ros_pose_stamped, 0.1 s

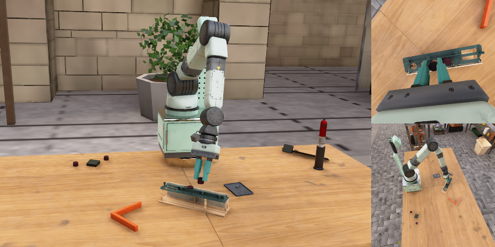R 485 -50 120, 33 -23 -92, -58 -81 -1, 22. Camera 1820 -398 693, -94 20 -26, 20 98 3
pose: {position: {x: 0.4854, y: -0.0503, z: 0.1199}, orientation: {x: 0.932, y: -0.301, z: 0.195, w: 0.060}}
gripper: {position: 0.0224}

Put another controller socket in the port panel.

pose: {position: {x: 0.4857, y: -0.0516, z: 0.1081}, orientation: {x: 0.932, y: -0.301, z: 0.195, w: 0.059}}
gripper: {position: 0.0175}
